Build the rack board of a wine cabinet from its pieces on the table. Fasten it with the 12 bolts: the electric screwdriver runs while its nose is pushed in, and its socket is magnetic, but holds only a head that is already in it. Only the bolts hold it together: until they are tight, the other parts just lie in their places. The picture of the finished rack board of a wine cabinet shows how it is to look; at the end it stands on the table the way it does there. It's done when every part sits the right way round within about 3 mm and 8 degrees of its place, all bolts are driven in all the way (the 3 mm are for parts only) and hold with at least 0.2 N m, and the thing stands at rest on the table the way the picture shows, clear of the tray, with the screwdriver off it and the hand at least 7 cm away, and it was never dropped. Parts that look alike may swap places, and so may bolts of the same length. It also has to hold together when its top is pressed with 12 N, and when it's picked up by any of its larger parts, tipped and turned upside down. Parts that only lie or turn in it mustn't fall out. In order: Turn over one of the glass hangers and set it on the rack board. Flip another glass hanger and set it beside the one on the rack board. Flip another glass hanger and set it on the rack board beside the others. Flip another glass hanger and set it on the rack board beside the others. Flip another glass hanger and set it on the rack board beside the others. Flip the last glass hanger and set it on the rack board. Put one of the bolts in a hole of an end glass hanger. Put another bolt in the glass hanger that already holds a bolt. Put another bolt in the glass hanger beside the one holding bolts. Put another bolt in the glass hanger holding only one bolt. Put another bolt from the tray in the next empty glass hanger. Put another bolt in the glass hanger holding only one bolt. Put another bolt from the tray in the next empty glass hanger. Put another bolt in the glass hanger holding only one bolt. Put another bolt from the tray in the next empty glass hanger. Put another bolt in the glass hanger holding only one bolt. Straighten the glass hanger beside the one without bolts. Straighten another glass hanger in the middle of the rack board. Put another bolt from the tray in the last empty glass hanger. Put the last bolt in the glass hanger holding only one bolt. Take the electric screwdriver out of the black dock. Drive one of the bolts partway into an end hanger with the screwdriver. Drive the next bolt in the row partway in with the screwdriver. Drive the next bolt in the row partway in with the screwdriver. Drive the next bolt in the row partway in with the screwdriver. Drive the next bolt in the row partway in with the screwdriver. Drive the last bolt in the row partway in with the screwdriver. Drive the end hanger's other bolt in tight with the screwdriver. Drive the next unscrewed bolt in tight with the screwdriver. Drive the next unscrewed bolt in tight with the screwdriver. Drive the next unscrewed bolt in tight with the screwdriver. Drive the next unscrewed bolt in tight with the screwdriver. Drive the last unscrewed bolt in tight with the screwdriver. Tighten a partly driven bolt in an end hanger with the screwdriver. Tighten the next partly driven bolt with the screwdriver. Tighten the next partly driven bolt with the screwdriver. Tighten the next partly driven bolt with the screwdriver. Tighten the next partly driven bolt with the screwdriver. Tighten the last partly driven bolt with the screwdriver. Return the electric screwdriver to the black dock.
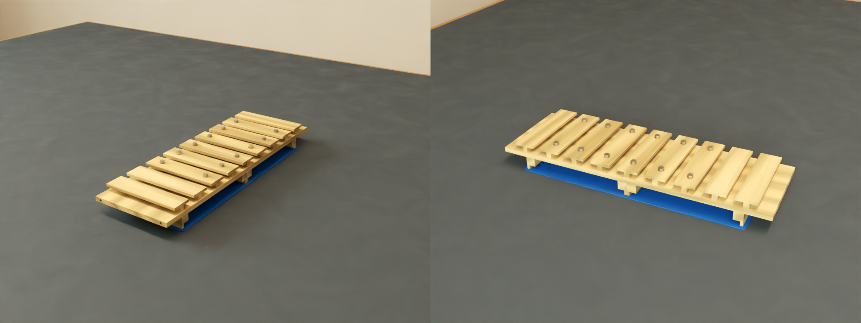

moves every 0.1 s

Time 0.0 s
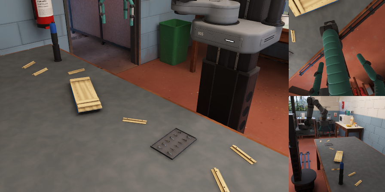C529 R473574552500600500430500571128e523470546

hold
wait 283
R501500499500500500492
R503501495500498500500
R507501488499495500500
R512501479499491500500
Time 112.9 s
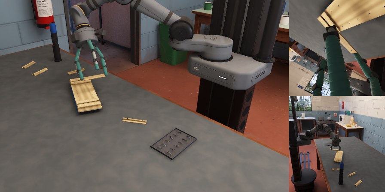C529 R445620519527573437472568567110e479543556

R487499506499506501500
R494499502
hold
hold
hold
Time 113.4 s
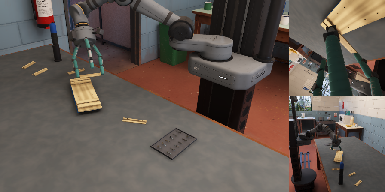C529 R442620521523573435475569568110e478544558

hold
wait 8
B500497500
B500486500
B500471500
B500459500
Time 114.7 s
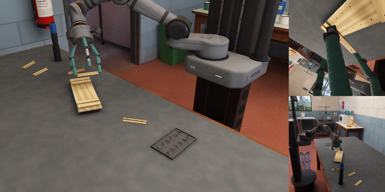C529 R437620526523573435474568568110e474544561

B500457501
B501466501
B501483500
hold
hold
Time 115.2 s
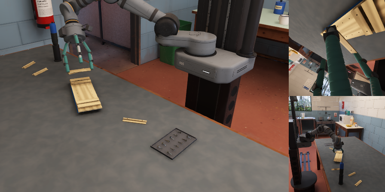C529 R428620535523572435475569568110e464544572

hold
hold
hold
hold
hold
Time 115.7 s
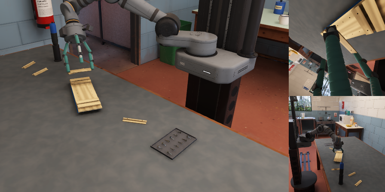C529 R428620534523573435475569568110e464544571

hold
hold
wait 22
R500504500
R499510500
R499519500
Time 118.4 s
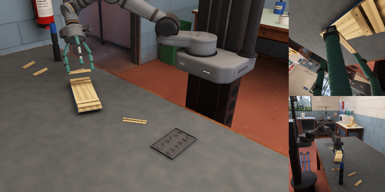C529 R428622534523573435475569568110e464545571

R500526500
R500528501501500499500
R499526501
R499520501
R500514500
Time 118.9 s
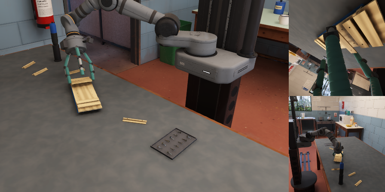C529 R428635535524573436475569568110e460553571

R500509500
R500505500
R499502501
hold
hold
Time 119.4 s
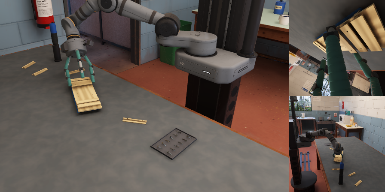C529 R428638535524573436475568569110e460554572

hold
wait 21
R501500499500500501500
R501500498501500502500
hold
hold
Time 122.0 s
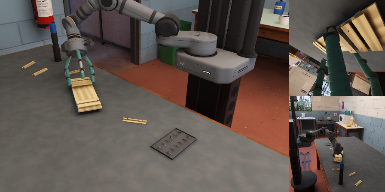C529 R428638534522574436474567569110e460552571

hold
hold
hold
hold
hold
hold
hold
hold
hold
hold
hold
hold
hold
hold
hold
hold
hold
hold
hold
hold
hold
hold
hold
hold
hold
hold
hold
hold
hold
hold
hold
hold
hold
R500500501
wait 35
R500502500
R500503500
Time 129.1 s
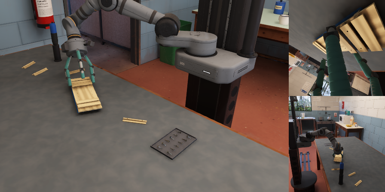C529 R428638535523574436474567569110e460553571

R500503500
hold
hold
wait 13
R500500500500500500507
hold
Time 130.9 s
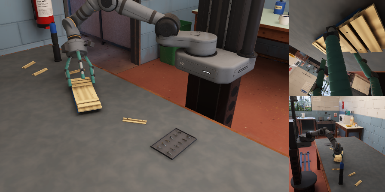C529 R428639535522574436474567569113e460553571

hold
hold
hold
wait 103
R500498500
R499494500
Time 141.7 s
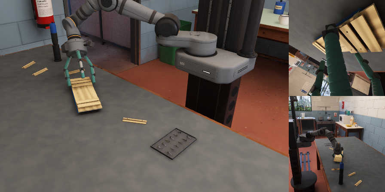C529 R428638535522574436474567569117e460553571

R499490500501501501500
R498486499504502501503
R497481497508504502500
R495479495512505504500
R493479495517507505500
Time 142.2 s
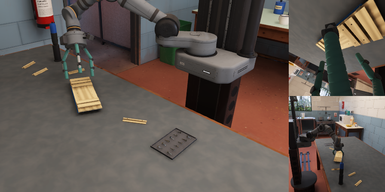C529 R426629533515583446476556580120e465542566

R492480494520509505500
R491481493520511504500
R492483493519514503500
R492484494516519501500
R493485495512525500500
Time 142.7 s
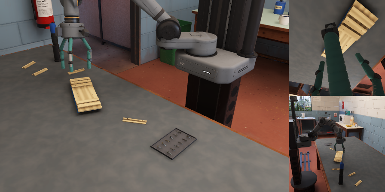C529 R422620530499597475500525597120e476527549

R495487497508531499500
R496489497504536499500
R496490497502539499500
R496491497501540499500
R496491497501539499500
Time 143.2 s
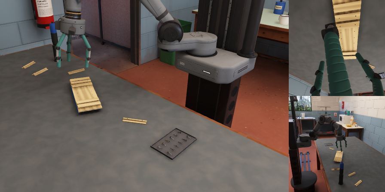C529 R420615529489598484557520580120e483521540

R496490497501539499500
R496490497501540499500
R496491497501540499500
R495492496501540499500
R494493496501539499500
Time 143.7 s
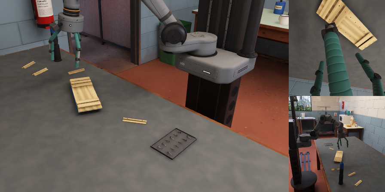C529 R417609527483599498598517513120e487521532

R494494497501535499500
R496494497501529499500
R497495498500521499500
R498497499500514500500
hold
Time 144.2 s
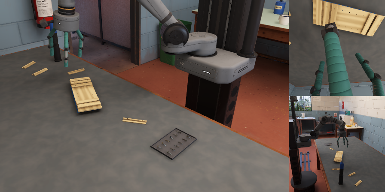C529 R415607526485599505594516471120e484524527

hold
R500500500500500500500
hold
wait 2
B500498500
B500493500
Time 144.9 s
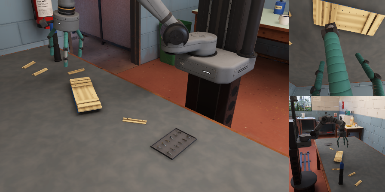C529 R415607526485599505594516471120e484524527

B500484500
B500475500
B500466500
B500459499
B500452499
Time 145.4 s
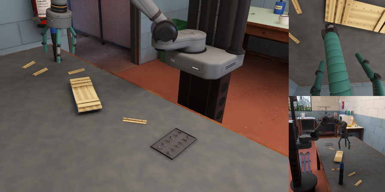C529 R403607538485599505594516471120e474524537

B500446499
B501440500
B501436500
B500433499
B500431499
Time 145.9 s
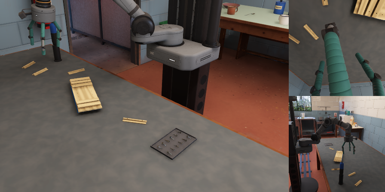C529 R379607563485599505594516470120e451524561

B501430499
R500500500 B501429500
B500430500
B500432499
B501435499
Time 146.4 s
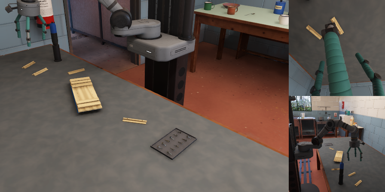C529 R353607590485599505594516470120e424524588

B501439499
B501444500
B501449500
B500455500
B500463499
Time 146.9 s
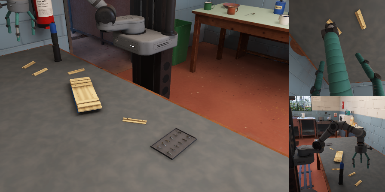C529 R333607610485599505594515470120e403524609

B501471499
B500479500
B500488500
hold
hold
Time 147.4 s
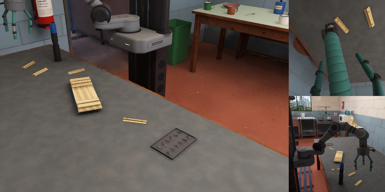C529 R327607615485599505594515470120e396524616

hold
hold
hold
hold
hold
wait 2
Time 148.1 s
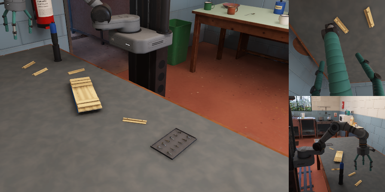C529 R327607615485599505594516470120e396524615

hold
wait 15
R500503500
R500508500
R500516500
R499524500
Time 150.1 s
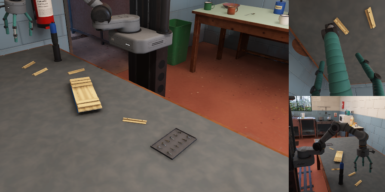C529 R327612615485599505594515470120e396525615

R498532501
R497540503500499500500
R497543503
R498542502
R499538501
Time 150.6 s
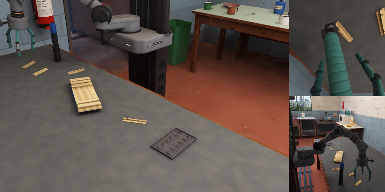C529 R326633616486599505594515471120e390532614

R499534502
R499529501
R500522500
R500514499
R500508500
